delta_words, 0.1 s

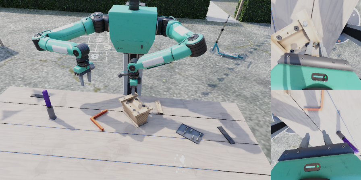R -280 648 956, 1 100 0, -56 0 -83, 46. L 15 756 1008, 0 100 0, 1 0 100, 22. Base. Camera 1659, 2 59 81, 100 -4 0

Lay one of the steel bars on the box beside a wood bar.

R left 9 down 4 away 3 cw 3 L up 2 tipaway 0
